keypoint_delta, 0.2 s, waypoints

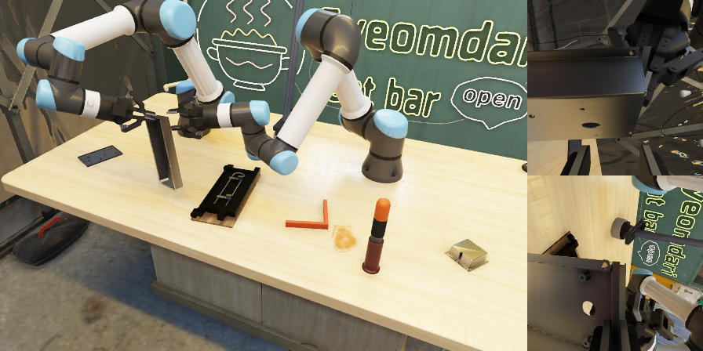R -353 508 1127, 80 41 44, 20 -87 46, 5. L -279 536 1162, -98 15 15, -10 -96 26, 41. Camera 811, 0 54 84, 100 0 0

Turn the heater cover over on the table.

R500500500501495502499503498 L500499500499501499499501499
